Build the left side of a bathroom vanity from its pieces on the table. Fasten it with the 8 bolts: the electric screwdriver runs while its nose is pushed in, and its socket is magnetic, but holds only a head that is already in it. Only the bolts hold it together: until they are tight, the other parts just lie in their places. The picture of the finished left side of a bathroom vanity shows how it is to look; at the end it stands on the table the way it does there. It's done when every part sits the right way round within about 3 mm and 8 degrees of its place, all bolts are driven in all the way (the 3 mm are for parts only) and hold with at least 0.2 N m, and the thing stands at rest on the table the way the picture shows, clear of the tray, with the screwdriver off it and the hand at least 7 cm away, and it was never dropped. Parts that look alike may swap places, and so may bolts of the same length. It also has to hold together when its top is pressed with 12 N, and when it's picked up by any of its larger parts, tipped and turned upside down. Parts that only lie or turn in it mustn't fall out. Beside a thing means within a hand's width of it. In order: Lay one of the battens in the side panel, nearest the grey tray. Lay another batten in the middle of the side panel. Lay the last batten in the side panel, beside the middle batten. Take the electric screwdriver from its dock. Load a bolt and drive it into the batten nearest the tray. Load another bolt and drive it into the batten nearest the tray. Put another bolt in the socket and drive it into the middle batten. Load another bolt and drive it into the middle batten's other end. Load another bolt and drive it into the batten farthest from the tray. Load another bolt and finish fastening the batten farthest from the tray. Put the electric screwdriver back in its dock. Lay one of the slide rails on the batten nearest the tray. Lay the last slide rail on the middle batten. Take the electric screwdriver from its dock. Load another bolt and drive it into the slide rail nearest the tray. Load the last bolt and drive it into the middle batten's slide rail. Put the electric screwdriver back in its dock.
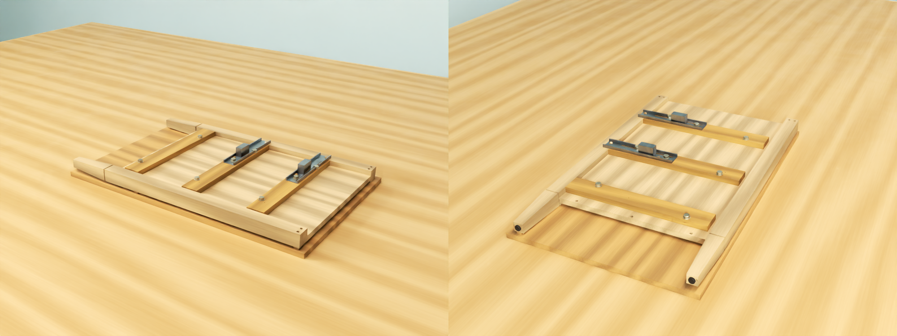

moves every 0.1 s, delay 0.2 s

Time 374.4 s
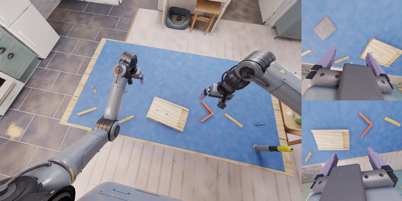C569 R585647311500600501597500477094e622564250 L475671356500600501598500479094e452633271

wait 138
B503505500
B508514500
B514524500
B519534500
B523542500
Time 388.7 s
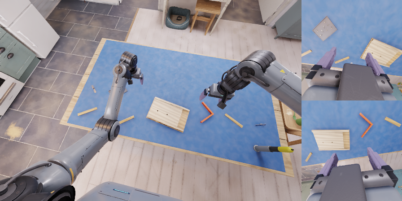C569 R585647311500600501597500477094e621564251 L474671357500600501598500479094e451633271

B527549501
B529553501
B531555500
B531555500
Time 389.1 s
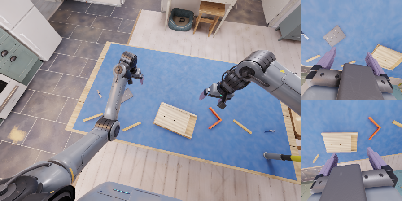C569 R581650310500600501597500478094e617567249 L470674355500600501598500479094e447636269

B530553500
B528549501
B524543501
B520536500
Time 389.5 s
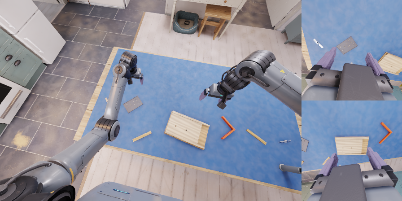C569 R581651315500600501598500478094e618568255 L470675360500600501598500480094e448637274

B515527500
B510517500
B504507500
hold
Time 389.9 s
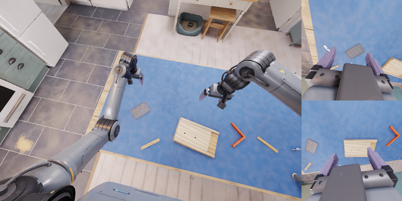C569 R581648309500600501598500479094e618565249 L470671353500600501598500480094e448633267

hold
hold
hold
hold
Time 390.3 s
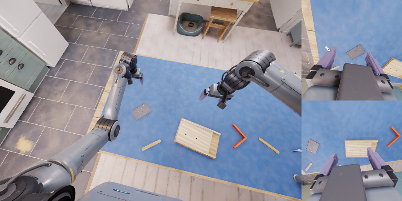C568 R587648311500600501597500477094e623565250 L477672357500600501598500478094e454634272

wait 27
L500500500500500500466
hold
hold
hold
hold
hold
